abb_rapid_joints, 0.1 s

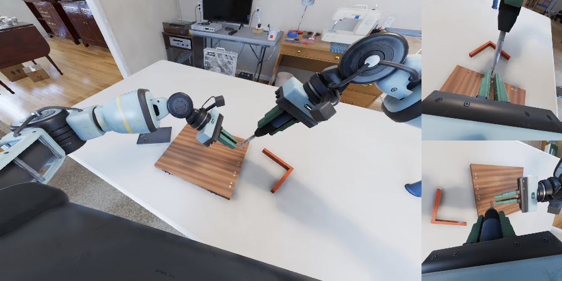R joints 125 37 -84 101 -71 71 -117, 511 -65 985, 0 50 -87, 0 87 50, 32. L joints 102 39 -79 102 107 -48 140, 510 20 886, 1 -79 -61, -100 0 0, 9. Torso joints 360. Base. Head 14 50. Camera 205 19 1256, 62 16 -77, 24 -97 0
T_ROB_R: MoveAbsJ [125.3,37.4,-83.6,101.5,-71.4,71.2,-116.7], vmax, fine, tool0;
T_ROB_R: g_MoveTo 31.9;
T_ROB_L: MoveAbsJ [102.0,39.3,-78.8,102.3,106.5,-47.7,139.8], vmax, fine, tool0;
T_ROB_L: g_MoveTo 9.3;
Set_torso [359.7];
Set_base [0.0,0.0,0.0];
Set_head [14.2,50.1];

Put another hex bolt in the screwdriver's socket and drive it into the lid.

T_ROB_R: MoveAbsJ [125.4,37.0,-83.7,101.0,-71.3,71.6,-116.7], vmax, fine, tool0;
T_ROB_R: g_MoveTo 0.0;
T_ROB_L: MoveAbsJ [102.1,41.2,-77.9,103.3,107.7,-48.9,139.1], vmax, fine, tool0;
T_ROB_L: g_MoveTo 9.6;
Set_base [0.0,-0.1,0.0];
Set_head [14.3,50.1];
